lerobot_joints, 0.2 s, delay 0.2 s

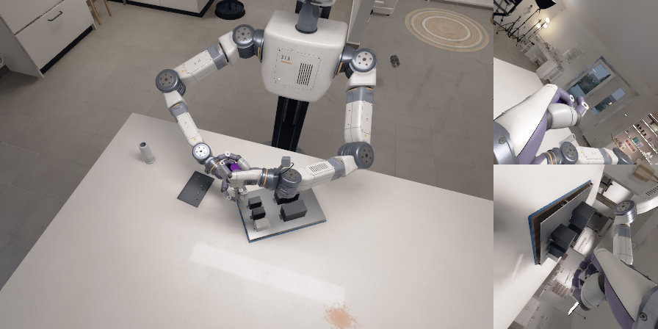R joints 63 48 -87 94 -9 16 -11, 622 -74 878, 88 43 -21, -46 89 -7, 0, tips 18 41 106, 19 54 107, 7 45 63, -11 43 56, -22 42 51. L joints 58 14 -52 75 131 -38 15, 591 -134 1094, -48 -87 7, -87 48 -10, 0, tips 42 -65 100, 20 -38 75, 5 -38 74, -10 -36 73, -25 -39 72. Torso joints 646. Base. Camera 1045 81 1784, -54 -16 -83, -30 95 2
{"right_j1.pos": 62.6, "right_j2.pos": 48.2, "right_j3.pos": -87.2, "right_j4.pos": 94.3, "right_j5.pos": -8.6, "right_j6.pos": 15.8, "right_j7.pos": -11.4, "right_grip.pos": 0, "right_thumb_x.pos": 17.8, "right_thumb_y.pos": 41.3, "right_thumb_z.pos": 106.0, "right_index_x.pos": 18.9, "right_index_y.pos": 53.6, "right_index_z.pos": 107.3, "right_middle_x.pos": 6.8, "right_middle_y.pos": 44.6, "right_middle_z.pos": 63.0, "right_ring_x.pos": -10.6, "right_ring_y.pos": 42.8, "right_ring_z.pos": 56.1, "right_little_x.pos": -22.0, "right_little_y.pos": 41.5, "right_little_z.pos": 51.1, "left_j1.pos": 58.1, "left_j2.pos": 13.8, "left_j3.pos": -52.0, "left_j4.pos": 74.5, "left_j5.pos": 131.4, "left_j6.pos": -37.5, "left_j7.pos": 15.0, "left_grip.pos": 0, "left_thumb_x.pos": 42.4, "left_thumb_y.pos": -65.1, "left_thumb_z.pos": 100.4, "left_index_x.pos": 19.7, "left_index_y.pos": -38.2, "left_index_z.pos": 74.7, "left_middle_x.pos": 5.4, "left_middle_y.pos": -38.1, "left_middle_z.pos": 74.4, "left_ring_x.pos": -9.7, "left_ring_y.pos": -35.8, "left_ring_z.pos": 72.7, "left_little_x.pos": -25.3, "left_little_y.pos": -38.6, "left_little_z.pos": 71.8, "t1.pos": 646.1, "forward.pos": 0.0, "left.pos": 0.0, "turn_left.pos": 0.0}

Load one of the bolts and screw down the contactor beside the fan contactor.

{"right_j1.pos": 62.3, "right_j2.pos": 48.1, "right_j3.pos": -87.0, "right_j4.pos": 94.1, "right_j5.pos": -8.7, "right_j6.pos": 15.9, "right_j7.pos": -11.5, "right_grip.pos": 0, "right_thumb_x.pos": 18.0, "right_thumb_y.pos": 46.4, "right_thumb_z.pos": 102.9, "right_index_x.pos": 19.9, "right_index_y.pos": 48.0, "right_index_z.pos": 104.1, "right_middle_x.pos": 6.7, "right_middle_y.pos": 45.4, "right_middle_z.pos": 63.6, "right_ring_x.pos": -10.8, "right_ring_y.pos": 42.9, "right_ring_z.pos": 55.8, "right_little_x.pos": -21.5, "right_little_y.pos": 41.7, "right_little_z.pos": 51.7, "left_j1.pos": 58.3, "left_j2.pos": 14.0, "left_j3.pos": -52.2, "left_j4.pos": 74.8, "left_j5.pos": 131.2, "left_j6.pos": -37.4, "left_j7.pos": 15.3, "left_grip.pos": 0, "left_thumb_x.pos": 34.9, "left_thumb_y.pos": -65.5, "left_thumb_z.pos": 101.8, "left_index_x.pos": 20.2, "left_index_y.pos": -42.1, "left_index_z.pos": 52.7, "left_middle_x.pos": 6.7, "left_middle_y.pos": -41.1, "left_middle_z.pos": 51.5, "left_ring_x.pos": -9.4, "left_ring_y.pos": -41.9, "left_ring_z.pos": 45.8, "left_little_x.pos": -23.3, "left_little_y.pos": -39.9, "left_little_z.pos": 45.0, "t1.pos": 646.2, "forward.pos": 0.0, "left.pos": -0.2, "turn_left.pos": 0.0}
